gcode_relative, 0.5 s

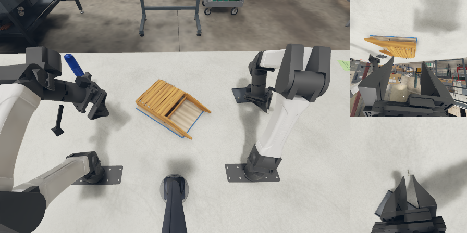R 344 -442 784, -23 -29 -93, -74 68 -3, 20. L 247 256 940, 45 -48 -75, 75 66 3, 70. Camera -90 -1 1392, 55 -1 -84, -2 -100 0

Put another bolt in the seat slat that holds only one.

T1 G91 G1 X-2.2 Y-5.3 Z0.3 A0.7 B1.2 C1.7 S19.4
